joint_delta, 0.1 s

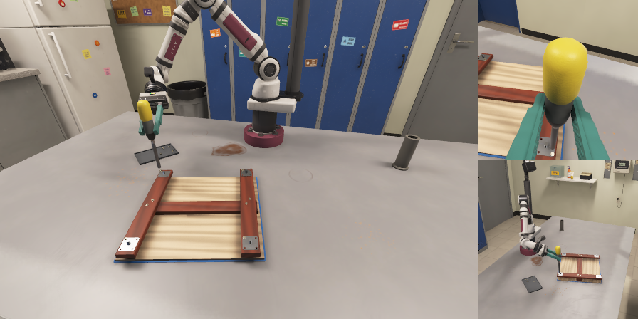R joints 62 38 109 60 76 17, 385 -259 180, 83 32 -45, 35 -94 -3, 29. Camera 867 158 434, -81 -26 -52, -29 96 -2

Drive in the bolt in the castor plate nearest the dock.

R528533488486560463471
